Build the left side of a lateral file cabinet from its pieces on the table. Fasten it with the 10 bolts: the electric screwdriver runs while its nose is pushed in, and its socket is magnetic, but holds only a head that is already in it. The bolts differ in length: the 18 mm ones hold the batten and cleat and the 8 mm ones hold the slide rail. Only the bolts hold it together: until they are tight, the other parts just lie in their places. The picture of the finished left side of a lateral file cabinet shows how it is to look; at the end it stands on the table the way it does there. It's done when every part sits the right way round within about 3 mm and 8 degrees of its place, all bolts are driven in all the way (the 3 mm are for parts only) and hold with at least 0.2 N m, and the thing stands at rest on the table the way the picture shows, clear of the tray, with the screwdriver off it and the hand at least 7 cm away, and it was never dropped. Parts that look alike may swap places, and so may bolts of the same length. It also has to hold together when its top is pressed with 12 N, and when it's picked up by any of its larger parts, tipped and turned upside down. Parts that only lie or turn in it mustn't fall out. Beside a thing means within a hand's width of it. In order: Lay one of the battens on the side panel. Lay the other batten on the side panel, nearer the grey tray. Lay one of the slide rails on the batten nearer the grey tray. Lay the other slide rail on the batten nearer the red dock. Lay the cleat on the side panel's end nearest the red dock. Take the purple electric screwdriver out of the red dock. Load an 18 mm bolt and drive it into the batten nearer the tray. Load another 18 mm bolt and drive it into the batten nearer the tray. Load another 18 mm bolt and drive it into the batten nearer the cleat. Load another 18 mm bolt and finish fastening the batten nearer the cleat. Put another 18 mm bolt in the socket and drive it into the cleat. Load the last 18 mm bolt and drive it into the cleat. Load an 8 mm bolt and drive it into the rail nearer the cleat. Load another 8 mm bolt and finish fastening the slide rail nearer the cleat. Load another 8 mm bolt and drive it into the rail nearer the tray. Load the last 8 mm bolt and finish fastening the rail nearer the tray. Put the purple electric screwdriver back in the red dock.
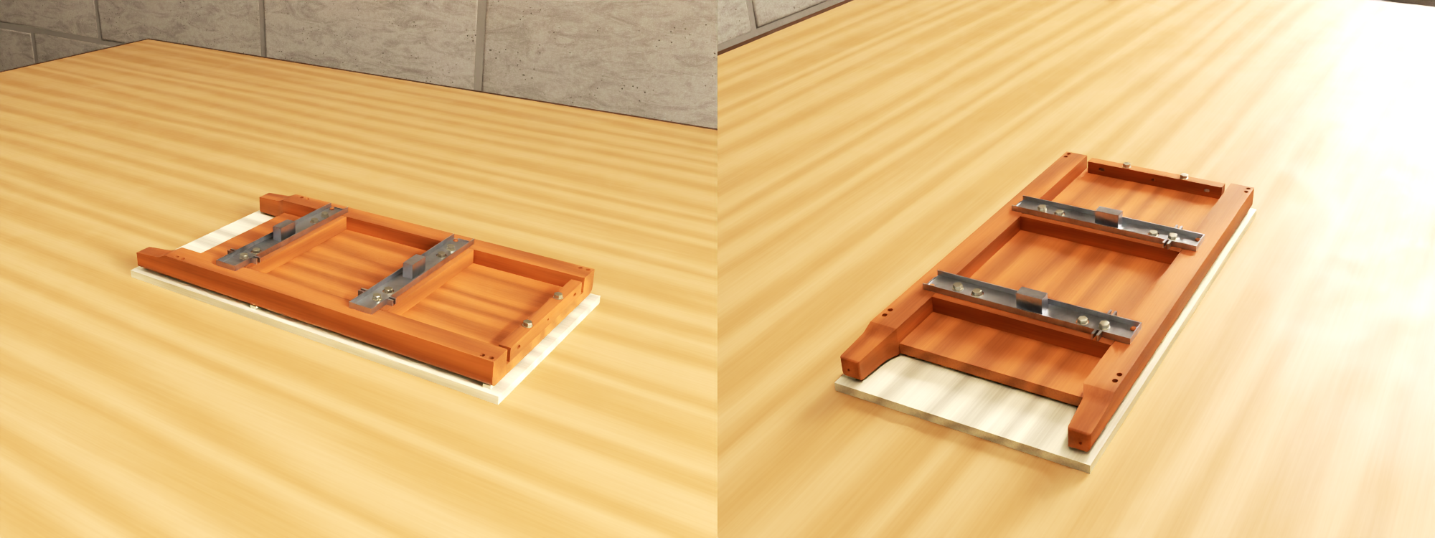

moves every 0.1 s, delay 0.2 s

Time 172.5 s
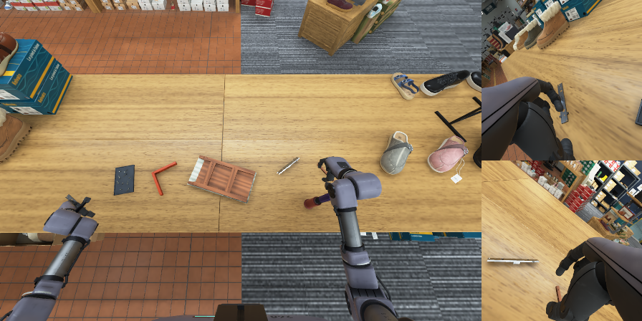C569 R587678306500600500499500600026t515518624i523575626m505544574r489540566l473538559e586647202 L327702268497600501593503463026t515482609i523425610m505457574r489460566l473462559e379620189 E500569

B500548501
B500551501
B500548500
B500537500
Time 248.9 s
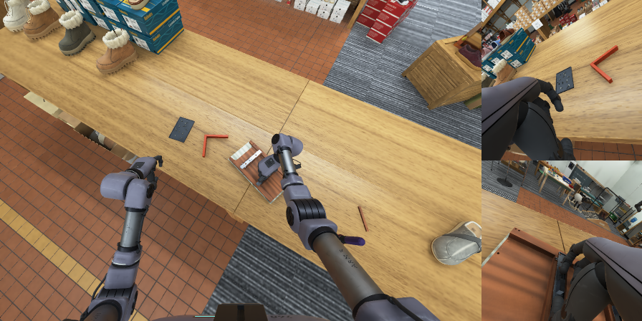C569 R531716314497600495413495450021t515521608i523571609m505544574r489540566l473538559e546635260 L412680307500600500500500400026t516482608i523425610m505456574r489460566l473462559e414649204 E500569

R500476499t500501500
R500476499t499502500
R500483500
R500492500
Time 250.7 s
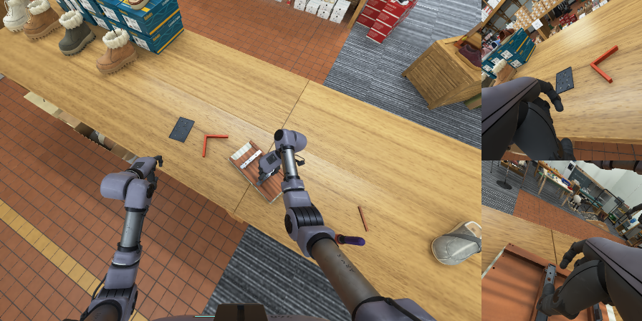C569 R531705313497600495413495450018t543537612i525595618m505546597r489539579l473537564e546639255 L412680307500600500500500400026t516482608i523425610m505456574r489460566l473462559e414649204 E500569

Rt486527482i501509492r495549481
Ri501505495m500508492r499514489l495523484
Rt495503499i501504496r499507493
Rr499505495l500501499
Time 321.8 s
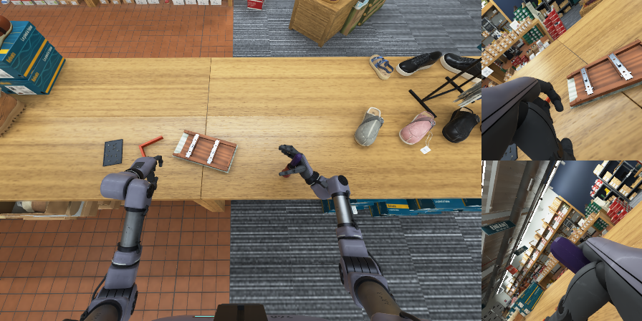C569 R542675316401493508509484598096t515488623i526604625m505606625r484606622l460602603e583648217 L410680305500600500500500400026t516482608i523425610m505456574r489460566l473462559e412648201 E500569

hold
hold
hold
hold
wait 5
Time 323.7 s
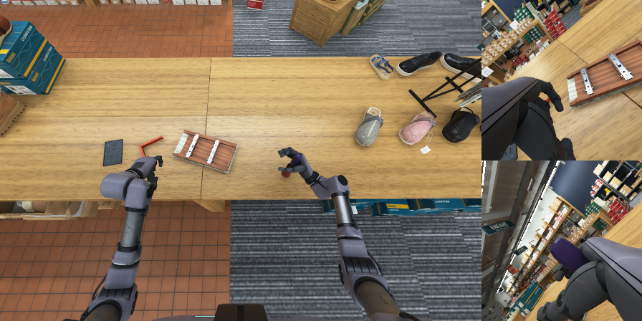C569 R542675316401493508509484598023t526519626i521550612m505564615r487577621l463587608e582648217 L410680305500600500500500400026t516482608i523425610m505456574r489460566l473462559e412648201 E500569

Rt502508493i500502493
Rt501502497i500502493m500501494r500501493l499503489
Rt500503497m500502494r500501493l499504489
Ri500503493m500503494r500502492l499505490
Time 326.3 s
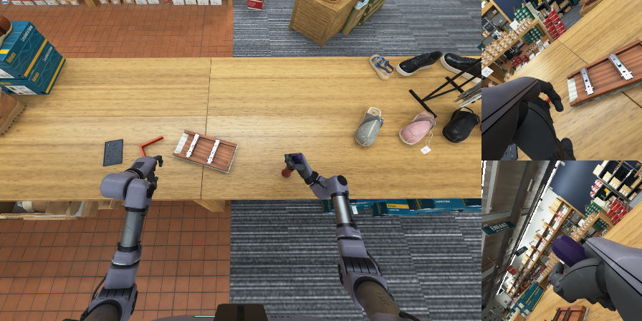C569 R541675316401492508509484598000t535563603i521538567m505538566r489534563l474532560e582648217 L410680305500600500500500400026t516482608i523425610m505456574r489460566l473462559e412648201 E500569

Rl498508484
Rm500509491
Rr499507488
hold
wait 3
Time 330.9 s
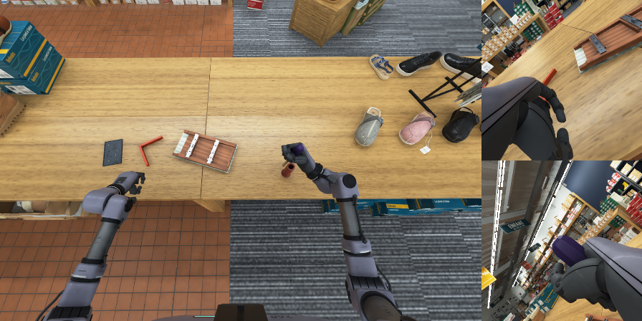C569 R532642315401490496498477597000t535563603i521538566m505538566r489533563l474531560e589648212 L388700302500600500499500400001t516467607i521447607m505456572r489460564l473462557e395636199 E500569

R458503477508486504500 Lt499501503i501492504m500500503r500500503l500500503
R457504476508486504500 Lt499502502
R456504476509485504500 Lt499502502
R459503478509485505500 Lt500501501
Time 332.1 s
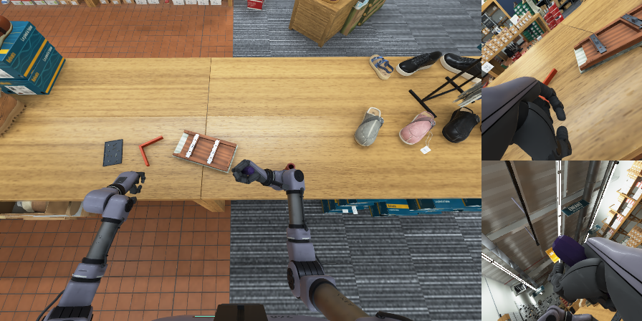C569 R490644286417480448463450578000t535564603i521539566m505538566r489533562l474531560e546653214 L384700296500600500500500400001t516465608i522442609m505456574r489460566l473462559e391636192 E500569

hold
hold
R500499500501500500500r499508490
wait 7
Rl498509487
hold
hold
B502504500
B507513500
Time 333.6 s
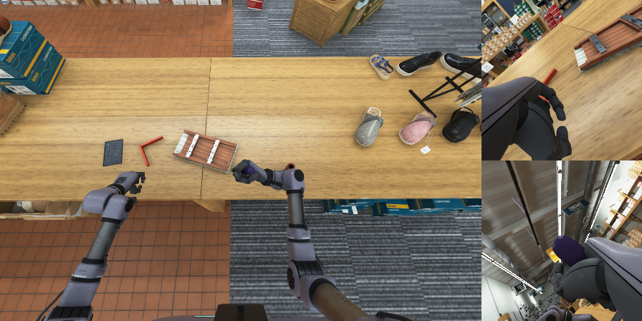C569 R490644286417480447463449578000t535564603i521539566m505538566r489533563l474531560e546653215 L384700296500600500500500400001t516465608i522442609m505456574r489460566l473462559e391636192 E500569

B512523500
B517533501
B522541501
B526548500
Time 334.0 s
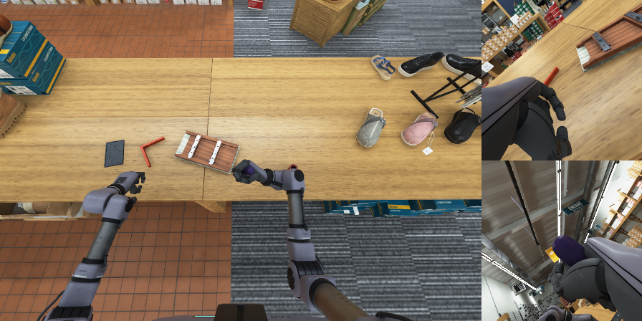C569 R492643288417480447462449578000t535564603i521539566m505538566r489533563l474531560e548652216 L386699297500600500500500400001t516465608i522442609m505456574r489460566l473462559e394635193 E500569

B528552500
B529556501
R499500500 B530558501
B531558500
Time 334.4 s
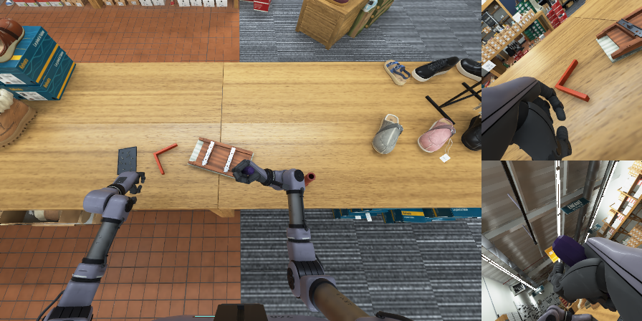C569 R488644289417480447462449578000t535564603i521539566m505538566r489533563l474531560e544653217 L382700298500600500500500400001t516465608i522442609m505456574r489460566l473462559e390637195 E500569

B530556500
B529555501
B526549501
B523543501
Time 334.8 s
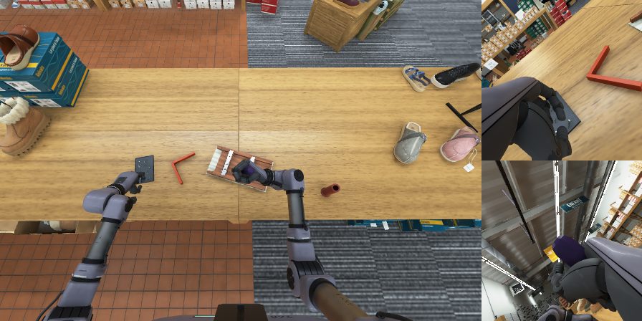C569 R488642289418480447462449577000t535564603i521539566m505538566r489533563l474531560e544651218 L382698298500600500500500400001t516465608i522442609m505456574r489460566l473462559e390634195 E500569

B519535500
B515527500
B509517500
B504507500
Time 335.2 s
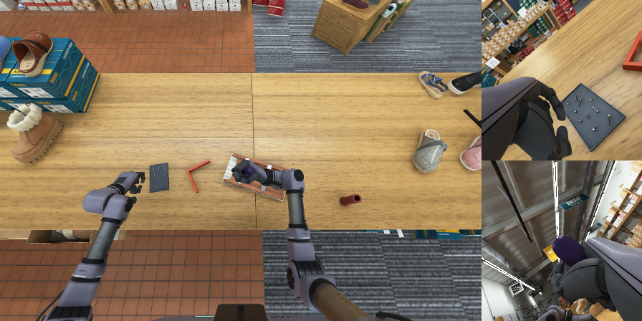C569 R489643291417480447463449578000t535564603i521539566m505538566r489533563l474531560e545652219 L383698301500600500500500400001t516465608i522442609m505456574r489460566l473462559e391635197 E500569

hold
hold
hold
hold
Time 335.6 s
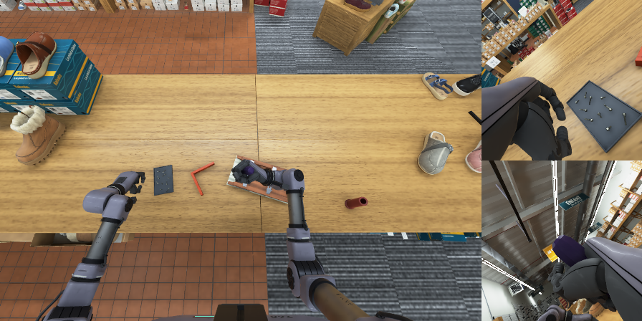C569 R490644286418480446462449577000t535564603i521539566m505538566r489533563l474531560e547653215 L384700294500600500501500400001t516465608i522442609m505456574r489460566l473462559e393636190 E500569

hold
hold
hold
hold
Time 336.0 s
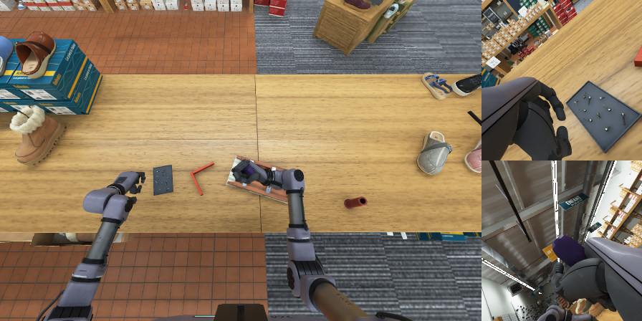C569 R490644286418480446462449577000t535564603i521539566m505538566r489533563l474531560e547653215 L384700294500600500501500400001t516465608i522442609m505456574r489460566l473462559e393637190 E500569

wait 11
Ri501506492
hold
hold
hold
hold
hold
hold
hold
hold
hold
hold
Ri501506493
hold
hold
hold
hold
hold
hold
hold
hold
hold
Rr499508491 L499500501
L495498506500503500500
R500498501 L492498512500508500500
L496507521500514500500
Rm500509492 L504519530500519500500
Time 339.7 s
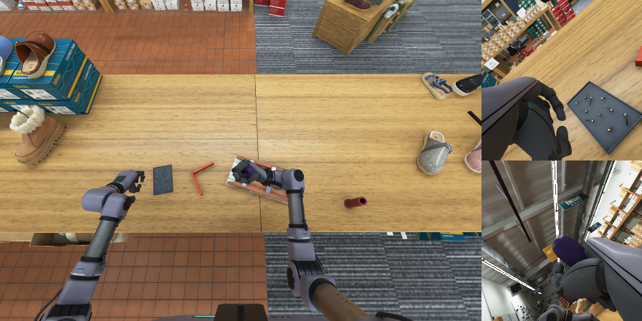C569 R488643287418480447462449577000t535564603i521539566m505538566r489534563l474531560e544652215 L381698297500600500497500400001t516465608i522442609m505456574r489460566l473462559e390635193 E500569

Rr499507490 L511527530500520500500
L512529524500517500500
L509526515500511500500
L506520508500506500500
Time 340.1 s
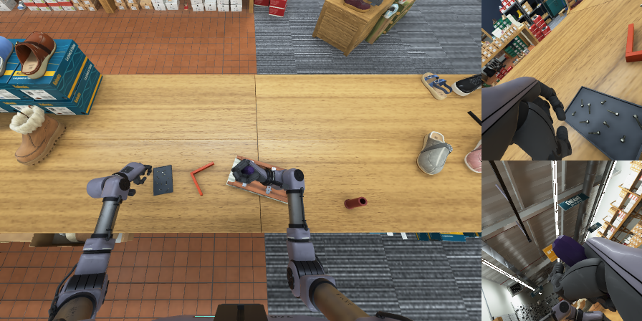C568 R490644286418480446462449577000t535564603i521539566m505538566r489534563l474531560e547653215 L385708307500600500471500404001t516465608i522442609m505456574r489460566l473462559e396640207 E500569

L502512503
L500505501
hold
L500500500
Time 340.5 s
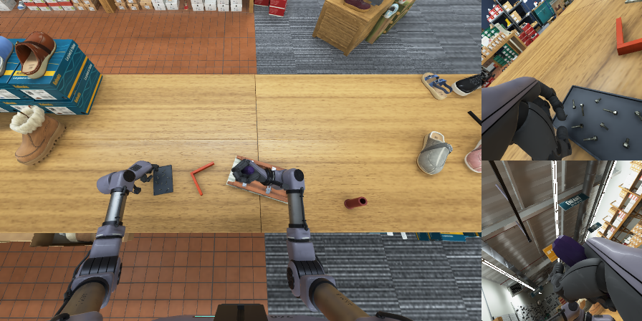C569 R490644286418480446462449577000t535564603i521539566m505538566r489534563l474531560e547653215 L387716310501600500464500407001t516465608i522442609m505456574r489460566l473462559e402642217 E500569

R500500500
hold
hold
hold
Rr499507489
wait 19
Rr499508490
Rm500509491
hold
hold
hold
hold
L500501500
L503507499
L507514499
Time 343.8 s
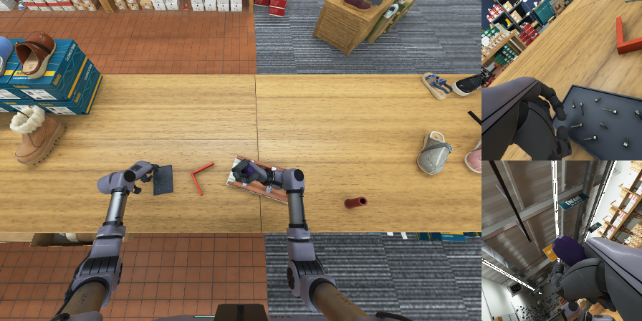C569 R490644286418480446462449577000t535564603i521539566m505538566r489534563l474531560e547653215 L387716310500600500464500407001t516465608i522442609m505456574r489460566l473462559e402643217 E500569

Rl498509487 L507515499
L504512500
L500508500
L500504500
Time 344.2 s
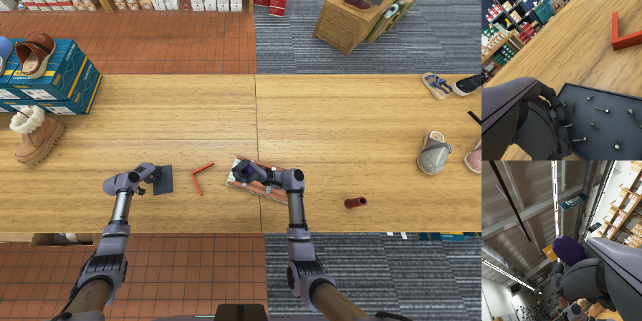C569 R488643287418480447462449577000t535564603i521539566m505538566r489534563l474531560e544652215 L388720312501600500463500407001t516465608i522442609m505456574r489460566l473462559e403643219 E500569

L500502500
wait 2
Lt499498500i500502500
Lt499496500i499504500
hold
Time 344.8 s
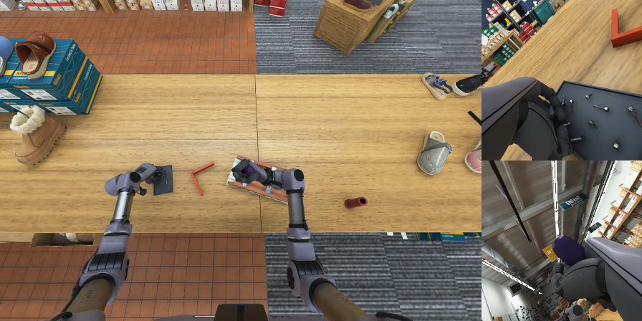C569 R490644286418480446462449577000t535564603i521539566m505538566r489534563l474531560e547653215 L389723310500600500464500407000t516465608i522442609m505456574r489460566l473462559e406644219 E500569

Lt500497501i500504501
Lt500497501i500504501
L500501499i500504501
L500500499t500501500i500500499
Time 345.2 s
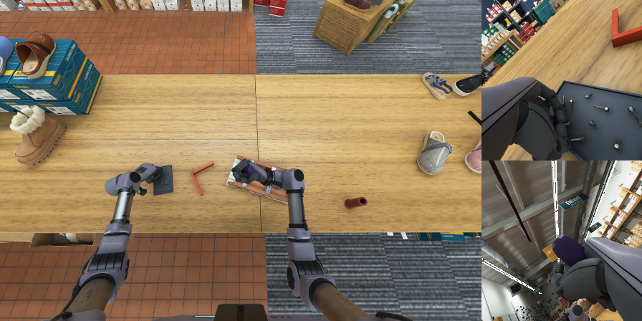C569 R490644286418480446462449577000t535564603i521539566m505538566r489534563l474531560e547653215 L389723310500600500464500407000t516460608i521447609m505456574r489460566l473462559e406644219 E500569

L500499499t501499499i500502498m500500499r500500499l500500499
L500497499t501496497i500504496m500500497r500500497l500500497
L500492500t501494497i500505497
L500491500m500500497r500500497
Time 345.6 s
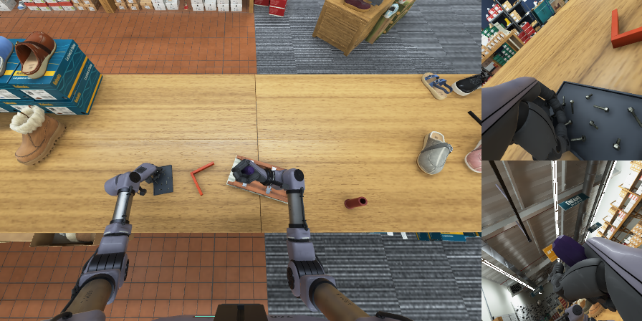C569 R488643287418480447462449577000t535564603i521539566m505538566r489534563l474531560e545652215 L388721312500600500463500407000t516460608i521448609m505456574r489460566l473462559e403643220 E500569

L500494500i500506497m500500497r500500497l500500498
Lm500500497l500500498
Lm500500497r500500497l500500498
Lm500500497r500499497l500500498
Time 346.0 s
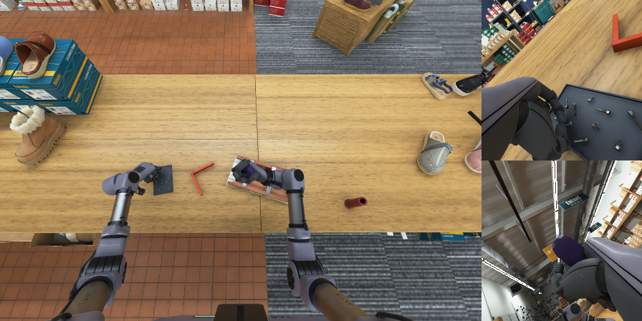C569 R488643287418480447462449577000t535564603i521539566m505538566r489534563l474531560e545652215 L388718312500600500463500407000t515460608i521448609m505456570r489460561l473462556e402643219 E500569

Lm500500497l500499498
Lm500500497r500499498l500499498
Lm500500497r500499498l500499498
L504496500
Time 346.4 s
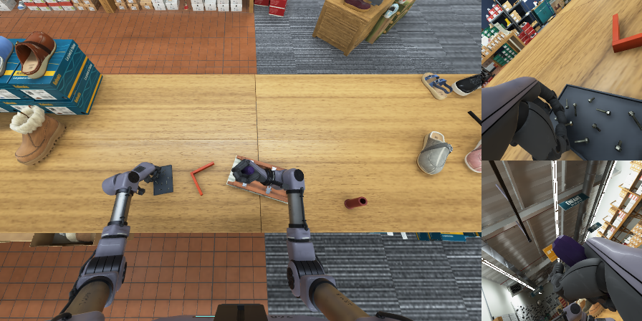C569 R490644286418480446462449577000t535564603i521539566m505538566r489534563l474531560e547653215 L389719310500600500464500407000t515460608i521448609m505456566r488459558l473462553e404644217 E500569

L512488501499498498500m500499498r500499499l500499499
L523482501496495493500r500499499l500499499
L535481500492491485500r500499499
L542483500491487480500
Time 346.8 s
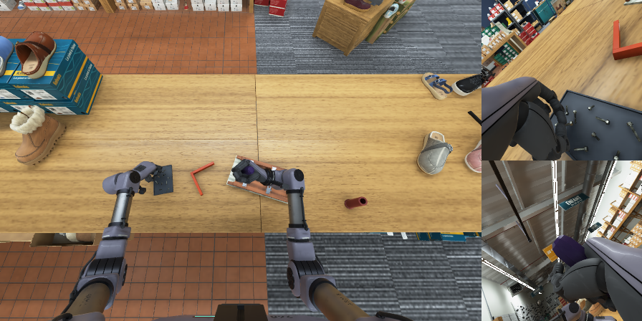C569 R490644286418480446462449577000t535564603i521539566m505538566r489534563l474531560e547653215 L393716310503600499466500406000t515460608i521448609m505456563r488458556l472461551e405644216 E500569

L545485501491486478500
L547486500492485476500
L546487499494485476500
L547488497495486476500
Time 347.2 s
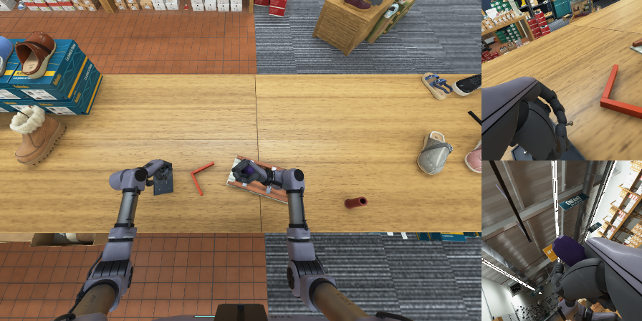C569 R490644286418480446462449577000t535564603i521539566m505538566r489534563l474531560e547653215 L412708310533594490484495401000t515460608i521448609m505455563r488457556l472460551e408646214 E500569

L548488497496486476500t502494496
L550489497498486475500
L551492497499486475500
L550493497500486476500
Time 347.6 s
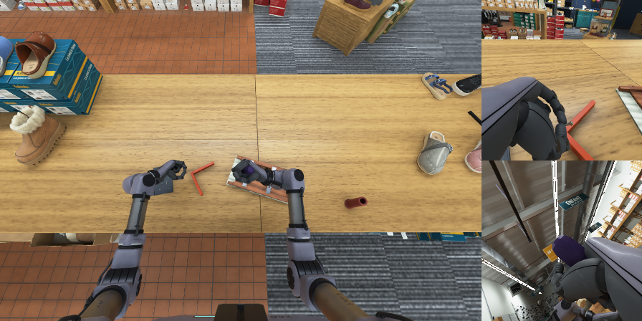C569 R490644286418480446462449577000t535564603i521539566m505538566r489534563l474531560e547653215 L434702310566575495503491400000t515460608i521448609m505455563r488457556l472460551e414649209 E500569

Rm500509492 L550492497502486477500t501497498i500503498m500500501r500500501l500500501
L551491497503486477500m500501502r500501502l500500502
L552493496504486477500m500501503r500501503l500501502
L551495496505487478500t501497499
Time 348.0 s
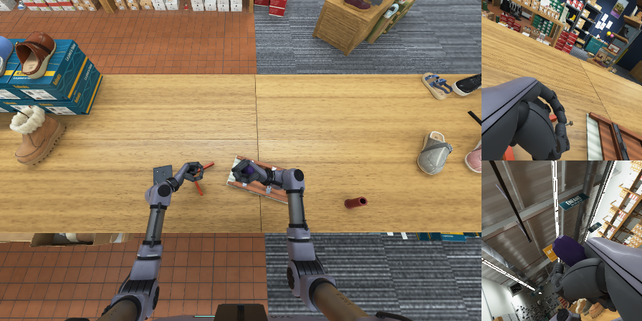C569 R490644286418480446462449577000t535564603i521539566m505538566r489534563l474531560e547653215 L457697309587547512520488403000t515460607i521449609m505455563r488457556l472460551e427652201 E500569

L550497495505487479500m500500502l500501501
L545498496504490484500r500500501
L533499498503495493500
L521498500501499498500
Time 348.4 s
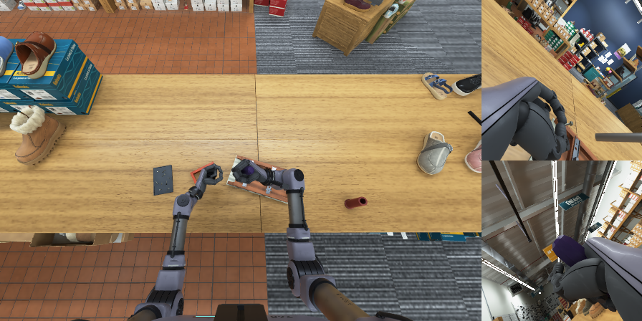C569 R490644286418480446462449577000t535564603i521539566m505538566r489534563l474531560e547653215 L480694308593517532535486407000t515460608i521449609m505456566r488458559l473461553e445654194 E500569

L509499500
L503500500
hold
hold
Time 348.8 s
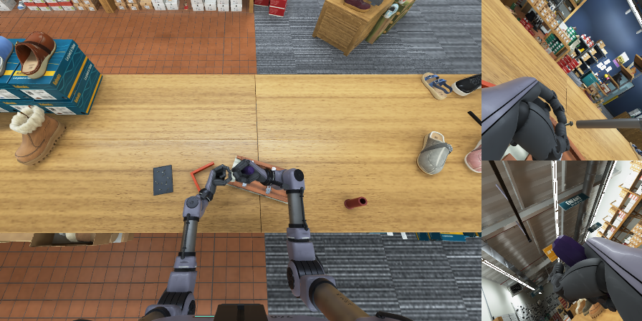C569 R490644286418480446462449577000t535564603i521539566m505538566r489534563l474531560e547653215 L488694308593513535537486408000t515460608i521449609m505456567r488458559l473461553e454653194 E500569

hold
hold
Rm500509491
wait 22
Li500504498
hold
L501500501502500500500
L502501502504501501500
L502501503506502502500t502496499
